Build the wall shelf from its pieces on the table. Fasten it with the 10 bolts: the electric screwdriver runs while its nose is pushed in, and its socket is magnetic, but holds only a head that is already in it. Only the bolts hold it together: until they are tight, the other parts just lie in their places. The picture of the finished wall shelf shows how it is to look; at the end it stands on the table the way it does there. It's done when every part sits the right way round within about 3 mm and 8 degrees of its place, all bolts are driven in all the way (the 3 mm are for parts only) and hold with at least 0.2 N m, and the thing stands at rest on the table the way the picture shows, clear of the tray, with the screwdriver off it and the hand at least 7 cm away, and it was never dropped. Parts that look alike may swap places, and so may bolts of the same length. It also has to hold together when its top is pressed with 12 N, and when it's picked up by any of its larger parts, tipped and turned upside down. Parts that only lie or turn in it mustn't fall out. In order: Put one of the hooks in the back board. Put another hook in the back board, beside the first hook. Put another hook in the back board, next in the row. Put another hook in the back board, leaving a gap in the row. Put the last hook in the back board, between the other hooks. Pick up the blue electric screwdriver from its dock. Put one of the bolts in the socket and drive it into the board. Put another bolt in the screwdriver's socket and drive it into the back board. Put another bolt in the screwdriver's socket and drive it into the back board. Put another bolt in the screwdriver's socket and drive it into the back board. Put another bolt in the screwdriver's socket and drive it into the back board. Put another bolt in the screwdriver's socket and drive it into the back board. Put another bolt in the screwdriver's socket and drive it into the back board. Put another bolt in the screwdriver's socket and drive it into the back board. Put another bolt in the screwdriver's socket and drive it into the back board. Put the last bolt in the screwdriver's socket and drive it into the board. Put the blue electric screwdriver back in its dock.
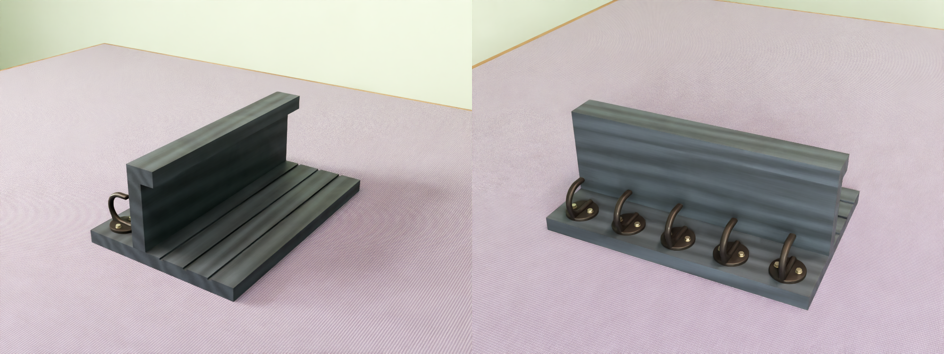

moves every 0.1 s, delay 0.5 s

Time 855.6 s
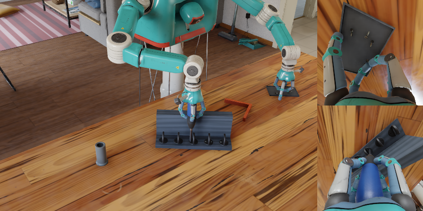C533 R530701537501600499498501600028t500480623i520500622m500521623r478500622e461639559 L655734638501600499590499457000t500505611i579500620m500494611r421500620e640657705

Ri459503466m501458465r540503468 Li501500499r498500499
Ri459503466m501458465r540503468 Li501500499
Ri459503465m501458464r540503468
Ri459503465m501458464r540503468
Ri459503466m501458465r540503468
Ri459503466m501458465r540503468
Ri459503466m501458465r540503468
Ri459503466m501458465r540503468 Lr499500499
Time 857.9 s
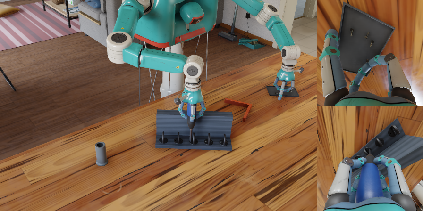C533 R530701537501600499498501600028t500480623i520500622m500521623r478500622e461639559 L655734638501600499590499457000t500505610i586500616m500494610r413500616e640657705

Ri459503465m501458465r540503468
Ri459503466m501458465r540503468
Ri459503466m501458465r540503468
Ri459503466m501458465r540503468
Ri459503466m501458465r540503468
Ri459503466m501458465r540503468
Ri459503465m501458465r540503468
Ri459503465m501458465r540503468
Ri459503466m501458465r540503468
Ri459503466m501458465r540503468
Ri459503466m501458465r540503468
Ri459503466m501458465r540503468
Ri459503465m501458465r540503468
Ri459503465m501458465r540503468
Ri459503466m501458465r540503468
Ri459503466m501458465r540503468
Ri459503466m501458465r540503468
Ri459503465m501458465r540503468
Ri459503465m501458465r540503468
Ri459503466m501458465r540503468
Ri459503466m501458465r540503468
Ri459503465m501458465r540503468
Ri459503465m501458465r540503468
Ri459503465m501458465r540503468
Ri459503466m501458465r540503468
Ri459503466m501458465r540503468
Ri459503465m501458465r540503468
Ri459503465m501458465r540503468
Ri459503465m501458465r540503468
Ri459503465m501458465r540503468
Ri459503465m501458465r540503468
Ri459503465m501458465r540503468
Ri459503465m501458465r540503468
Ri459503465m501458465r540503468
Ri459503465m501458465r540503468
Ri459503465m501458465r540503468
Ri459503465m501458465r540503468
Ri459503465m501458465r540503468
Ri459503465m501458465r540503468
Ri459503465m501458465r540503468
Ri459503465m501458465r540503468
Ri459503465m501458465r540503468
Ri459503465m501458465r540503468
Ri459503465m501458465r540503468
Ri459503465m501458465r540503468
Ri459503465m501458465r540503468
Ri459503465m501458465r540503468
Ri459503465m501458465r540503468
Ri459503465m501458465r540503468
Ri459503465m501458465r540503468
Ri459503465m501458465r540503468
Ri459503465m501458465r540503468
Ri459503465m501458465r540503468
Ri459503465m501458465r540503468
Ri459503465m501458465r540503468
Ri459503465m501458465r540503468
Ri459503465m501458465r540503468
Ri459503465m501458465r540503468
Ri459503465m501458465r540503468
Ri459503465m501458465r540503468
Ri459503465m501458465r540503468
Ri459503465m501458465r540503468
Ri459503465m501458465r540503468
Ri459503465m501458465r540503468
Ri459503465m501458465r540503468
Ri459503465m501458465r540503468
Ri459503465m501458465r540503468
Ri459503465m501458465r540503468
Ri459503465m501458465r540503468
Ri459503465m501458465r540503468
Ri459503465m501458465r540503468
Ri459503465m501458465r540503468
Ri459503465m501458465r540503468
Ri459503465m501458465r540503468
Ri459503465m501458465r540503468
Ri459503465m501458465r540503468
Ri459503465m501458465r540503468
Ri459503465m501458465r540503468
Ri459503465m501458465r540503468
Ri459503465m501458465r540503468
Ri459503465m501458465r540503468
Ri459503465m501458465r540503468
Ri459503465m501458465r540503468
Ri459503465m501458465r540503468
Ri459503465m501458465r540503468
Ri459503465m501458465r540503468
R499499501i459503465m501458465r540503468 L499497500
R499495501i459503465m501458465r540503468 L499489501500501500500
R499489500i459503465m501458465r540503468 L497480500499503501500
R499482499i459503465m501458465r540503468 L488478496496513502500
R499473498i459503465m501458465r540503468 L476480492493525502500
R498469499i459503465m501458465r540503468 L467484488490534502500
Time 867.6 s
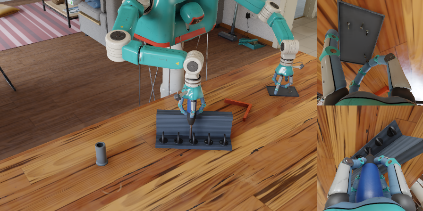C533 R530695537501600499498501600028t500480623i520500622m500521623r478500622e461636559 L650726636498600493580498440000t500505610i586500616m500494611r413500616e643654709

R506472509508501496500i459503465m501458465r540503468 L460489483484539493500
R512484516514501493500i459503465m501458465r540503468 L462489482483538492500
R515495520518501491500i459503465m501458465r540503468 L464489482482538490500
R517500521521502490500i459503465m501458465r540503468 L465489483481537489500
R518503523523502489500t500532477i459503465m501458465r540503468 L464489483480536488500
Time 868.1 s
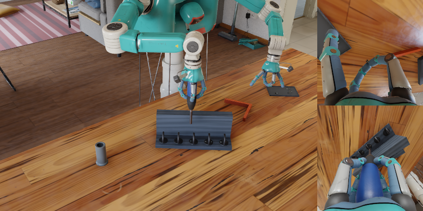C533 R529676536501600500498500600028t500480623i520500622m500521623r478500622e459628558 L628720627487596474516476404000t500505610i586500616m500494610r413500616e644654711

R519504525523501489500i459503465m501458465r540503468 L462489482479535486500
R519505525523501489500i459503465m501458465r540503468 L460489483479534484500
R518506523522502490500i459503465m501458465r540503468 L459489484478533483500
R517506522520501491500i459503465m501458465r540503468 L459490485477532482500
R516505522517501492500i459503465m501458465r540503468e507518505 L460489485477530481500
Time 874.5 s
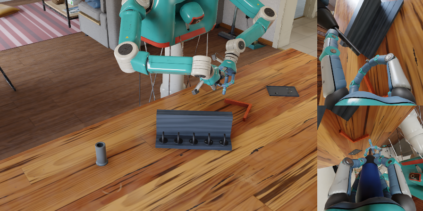C533 R555680572536562570488429569028t500480623i520500622m500521623r478500622e469650563 L569705600463562431411499546000t500505610i586500616m500494610r413500616e634657692

R501499503i459503465m501458465r540503468 L499497501
R500499502i459503465m501458465r540503468
R500499502i459503465m501458465r540503468
R500500503i459503465m501458465r540503468 L500498500
R501500503i459503465m501458465r540503468
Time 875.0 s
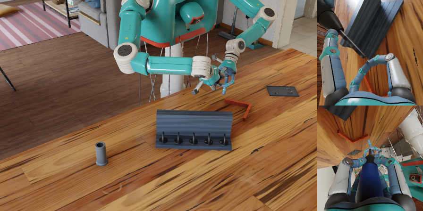C533 R555682574536562570488429569028t500480623i520500622m500521623r478500622e468652563 L569705600463562431411499546000t500505610i586500616m500494610r413500616e634657692

R501500503501502502500i459503465m501458465r540503468
R499499502504506507500i459503465m501458465r540503468
R498497502506510511500i459503465m501458465r540503468 Lt500498499
R498497502506511513500i459503465m501458465r540503468
R499497502507511514500i459503465m501458465r540503468
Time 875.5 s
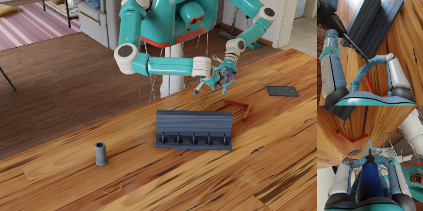C533 R556683576536562570488429569028t500480623i520500622m500521623r478500622e469653563 L569704600464562431411499546000t500506610i586500616m500494611r413500616e634656692

R500497501507512514500i459503465m501458465r540503468e499493497 Lm500503498
R500497501507512513500i459503465m501458465r540503468
R500497501507512513500i459503465m501458465r540503468
R499497501507511514500i459503465m501457464r540503468
R499497501506511514500i459503465m501457464r540503468
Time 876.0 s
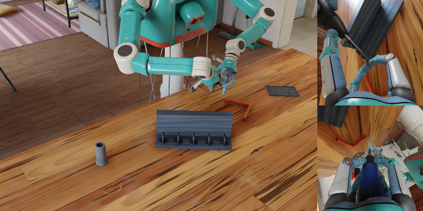C533 R556683576536562570511423562028t500480623i520500622m500521623r478500622e468652563 L569704600463562431411499546000t500506611i586500616m500494611r413500616e634656692

R500497500506512513500i459503465m501458465r540503468
R499497501507512513500i459503465m501458465r540503468
R499497501507511513500i459503465m501458465r540503468
R500496501507511513500i459503465m501458465r540503468
R500497501507512513500i459503465m501458465r540503468
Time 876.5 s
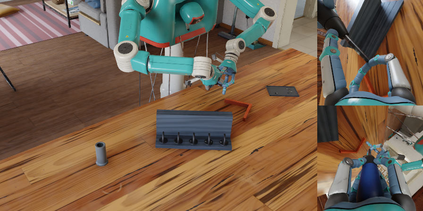C533 R556683577535562570544423545028t500480623i520500622m500521623r478500622e468649562 L569704600463562431411499546000t500506611i586500616m500494611r413500616e634656691

R499497501507512513500i459503465m501457464r540503468
R499497501507512513500i459503465m501458465r540503468
R500497501507511513500i459503465m501458465r540503468e500493497
R500497502506510512500i459503465m501458465r540503468
Ri459503465m501458465r540503468
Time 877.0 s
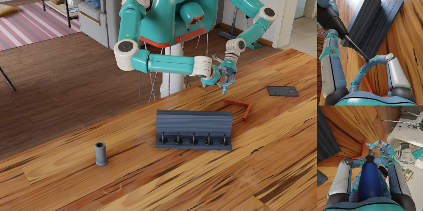C533 R557682577536562570571433523028t500480623i520500622m500521623r478500622e468648561 L569704600463562431411499546000t500505611i586500616m500494611r413500616e634656691

R499497501501501501500i459503465m501458465r540503468
Ri459503465m501458465r540503468
Ri459503465m501458465r540503468
R500498501500500500500i459503465m501458465r540503468
Ri459503465m501458465r540503468
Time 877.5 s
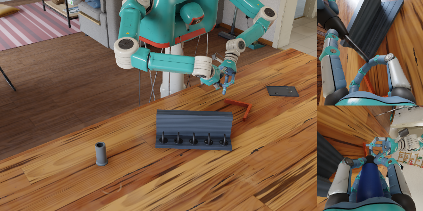C533 R557683577536562570587451499028t500480623i520500622m500521623r478500622e468645560 L569705600463562431411499546000t500505611i586500616m500494611r413500616e634657691

Ri459503465m501458465r540503468 L499498501
R499497501i459503465m501458465r540503468
Ri459502465m501458465r540503468
Ri459502465m501458465r540503468
Ri459502465m501458465r540503468
Ri459502465m501458465r540503468
Ri459502465m501458465r540503468
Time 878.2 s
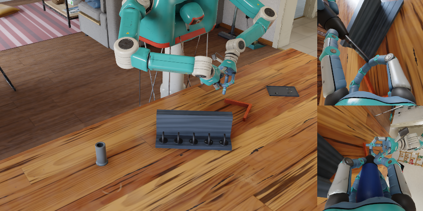C533 R557683577536562570587451499028t500480623i520500622m500521623r478500622e468645560 L569704600463562431411499546000t500505611i586500616m500494611r413500616e634657691

Ri459502465m501458465r540503468
Ri459502465m501458465r540503468
Ri459502465m501458465r540503468
Ri459502465m501458465r540503468
Ri459502465m501458465r540503468 Lm500502499
Ri459502465m501458465r540503468
Ri459502465m501458465r540503468
Ri459502465m501458465r540503468
Ri459502465m501458465r540503468
Ri459502465m501458465r540503468
Ri459502465m501458465r540503468
Ri459502465m501458465r540503468
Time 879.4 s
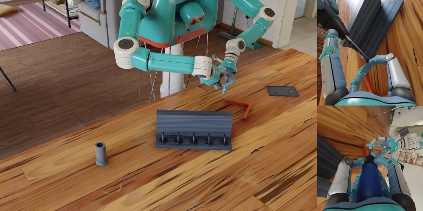C533 R557683577536562570587451499028t500480623i520500622m500521623r478500622e468645560 L569704600463562431411499546000t500505611i586500616m500494611r413500616e634657692

Ri459502465m501458465r540503468
Ri459502465m501458465r540503468
Ri459502465m501458465r540503468
Ri459502465m501458465r540503468
Ri459502465m501458465r540503468
Ri459502465m501458465r540503468
Ri459502465m501458465r540503468
Ri459502465m501458465r540503468
Ri459502465m501458465r540503468
Ri459502465m501458465r540503468
Ri459502465m501458465r540503468
Ri459502465m501458465r540503468
Ri459502465m501458465r540503468
Ri459502465m501458465r540503468
Ri459502465m501458465r540503468
Ri459502465m501458465r540503468
Ri459502465m501458465r540503468
Ri459502465m501458465r540503468
Ri459502465m501458465r540503468
Ri459502465m501458465r540503468
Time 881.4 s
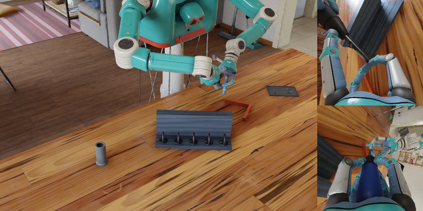C533 R557683577536562570587451499028t500480623i520500622m500521623r478500622e468645560 L569704600463562431411499546000t500505611i586500616m500494611r413500616e634657692

Ri459502465m501458465r540503468
Ri459502465m501458465r540503467
Ri459502465m501458465r540503467
Ri459502465m501458465r540503468
Ri459502465m501458465r540503468
Ri459502465m501458465r540503468
Ri459502465m501458465r540503467
Ri459502465m501458465r540503467
Ri459502465m501458465r540503468
Ri459502465m501458465r540503468
Ri459502465m501458465r540503467
Ri459502465m501458465r540503467
Ri459502465m501458465r540503467
Ri459502465m501458465r540503468
Ri459502465m501458465r540503468
Ri459502465m501458465r540503467
Ri459502465m501458465r540503467
Ri459502465m501458465r540503467
Ri459502465m501458465r540503468
Ri459502465m501458465r540503468
Ri459502465m501458465r540503467
Ri459502465m501458465r540503467
Ri459502465m501458465r540503467
Ri459502465m501458465r540503468
Ri459502465m501458465r540503468
Ri459502465m501458465r540503467
Ri459502465m501458465r540503467
Ri459502465m501458465r540503467
Ri459502465m501458465r540503468
Ri459502465m501458465r540503468
Ri459502465m501458465r540503467
Ri459502465m501458465r540503467
Ri459502465m501458465r540503467
Ri459502465m501458465r540503468
